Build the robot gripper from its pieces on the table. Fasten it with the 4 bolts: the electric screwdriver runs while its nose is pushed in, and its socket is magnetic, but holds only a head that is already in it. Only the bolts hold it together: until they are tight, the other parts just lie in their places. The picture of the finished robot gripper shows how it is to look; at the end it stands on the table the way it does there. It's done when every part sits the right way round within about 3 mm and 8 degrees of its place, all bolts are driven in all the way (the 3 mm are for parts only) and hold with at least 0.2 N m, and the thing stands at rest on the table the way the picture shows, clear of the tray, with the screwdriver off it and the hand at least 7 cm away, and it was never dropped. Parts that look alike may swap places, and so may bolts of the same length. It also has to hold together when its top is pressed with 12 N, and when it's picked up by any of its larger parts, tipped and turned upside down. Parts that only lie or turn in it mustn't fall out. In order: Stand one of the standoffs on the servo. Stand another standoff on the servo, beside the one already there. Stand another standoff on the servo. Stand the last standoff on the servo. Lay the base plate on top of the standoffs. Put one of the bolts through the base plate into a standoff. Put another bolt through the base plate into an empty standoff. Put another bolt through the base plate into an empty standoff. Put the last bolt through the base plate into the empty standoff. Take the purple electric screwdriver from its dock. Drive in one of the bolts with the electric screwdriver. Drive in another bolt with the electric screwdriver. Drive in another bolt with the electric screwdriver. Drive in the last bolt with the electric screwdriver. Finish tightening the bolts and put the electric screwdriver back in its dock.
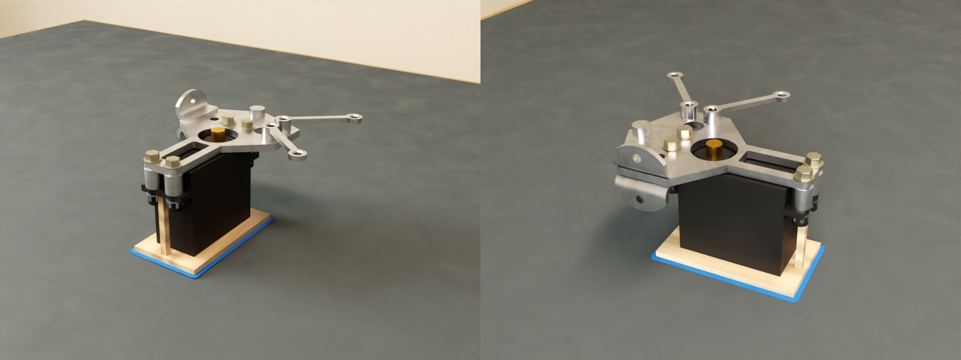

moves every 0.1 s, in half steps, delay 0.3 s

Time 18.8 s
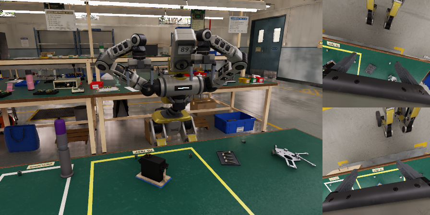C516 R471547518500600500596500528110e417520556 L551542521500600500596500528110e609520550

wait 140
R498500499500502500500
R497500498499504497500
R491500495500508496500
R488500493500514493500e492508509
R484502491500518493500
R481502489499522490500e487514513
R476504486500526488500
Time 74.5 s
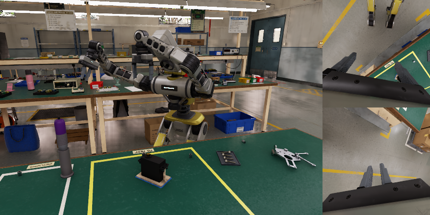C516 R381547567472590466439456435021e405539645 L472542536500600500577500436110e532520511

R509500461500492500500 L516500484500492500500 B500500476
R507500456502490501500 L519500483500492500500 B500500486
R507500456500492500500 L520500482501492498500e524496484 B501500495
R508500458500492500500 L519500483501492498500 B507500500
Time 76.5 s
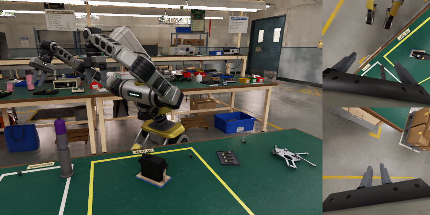C516 R333547519471590467437456436021e364532599 L423542485500600500575500433110e478520452

R503498499 B504500502
R504498493 L504498500500498500500 B500500509
R507498481500496500500 L511500493500496500500 B499500520
R510500464500492500500 L516500484502492501500 B500500532
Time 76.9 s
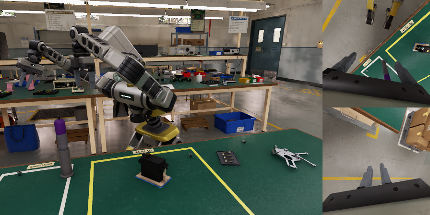C516 R325547510471590467437456436021e356532590 L415542476500600500575500433110e470520444

R513500454500490500500 L522500483502492501500 B500500542
R516500454500490500500 L524500484500490500500 B501500551
R516500456500492500500 L523500485500490500500e527496493 B501500559
R516500461500492500500 L521500487500492500500 B501500566
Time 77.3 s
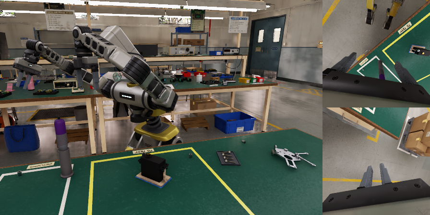C516 R329547498474590464442456431021e354531581 L421542472500600500580500440110e478520443

R518498466500492500500 L521500492500494500500 B500500572
R518498473499494502500 L517500494500494500500 B500500576
R517502480499496502500 L515500495500494500500 B500500579
R513500487500496500500 L511500497 B500500580
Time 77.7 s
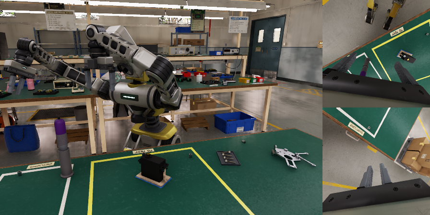C516 R342547466483590460460456419021e350528553 L439542462499600500592501461110e500520444

R508500491 B500500579
R501500498 B500500577
R495500504 L497500501 B500500573
R490500508498502499500 L493500500500502500500 B500500568
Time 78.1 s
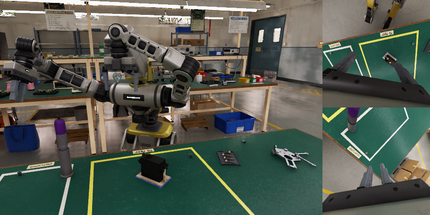C516 R368547434494590456484456412021e353527521 L461542456499600500599501487110e526521453

R484498511498504499500 L488500500500504500500 B500500561
R476500514500506500500e489500519 L485500498501506498500 B500500553
R469500517500508500500 L480500498501506498500 B500500544
R465500521500508500500 L476500497500506500500 B500500534
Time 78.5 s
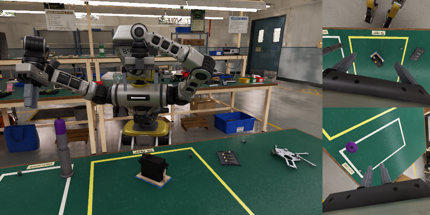C516 R394547414504590456503456410021e359528496 L480542456499600500600501508110e543521467

R459500522500508500500 L473500495500508500500 B500500523
R455500522500510500500 L471500494500510500500 B500500511
R455500522500510500500 L471500494500510500500
R460500521500508500500 L474500496498510499500
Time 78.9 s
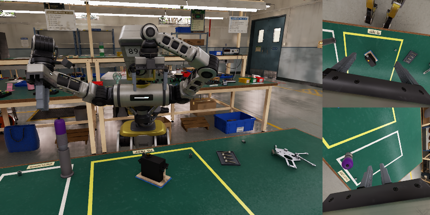C516 R405547408508590456511456411021e363528485 L488542458500600501598500518110e549520476

R475500515500506500500 L483500497
R487500506 L494500499500502500500
R496500502
R497500501 L498500499
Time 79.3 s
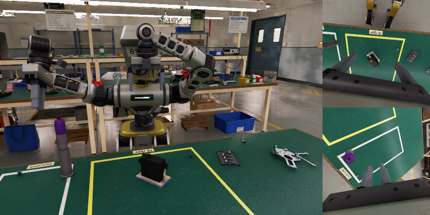C516 R399547411506590456507456411021e359532488 L483542457500600500599500512110e544520476

hold
R500500500
hold
hold
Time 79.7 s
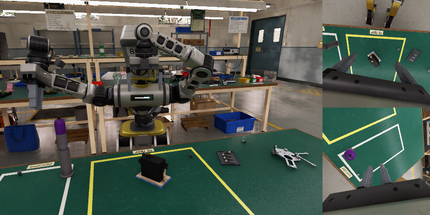C516 R397547412505590456505456411021e358532489 L482542456500600500599500511110e543520476

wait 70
R497502501 L503498499
R491514504502506497500 L512484500e508484514
R482528508502514492500 L526466499497500501500e515466530
R468544511503524488500 L541448497496500500500e523452548
R456556516505532484504 L556436496496500500500e524444563
